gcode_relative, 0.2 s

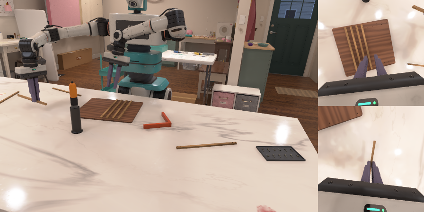R 565 -342 68, 4 3 -100, 96 -28 3, 6. L 360 -26 123, 18 -14 -97, 7 -99 15, 26. Base. Camera 1453 561 495, -89 -26 -37, -30 95 4

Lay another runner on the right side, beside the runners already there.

T1 G91 G1 X-18.1 Y36.2 Z26.8 A3.8 B-4.5 C9.0 S0.0
T2 G91 G1 X24.7 Y4.4 Z36.4 A-8.2 B6.4 C-4.9 S26.4
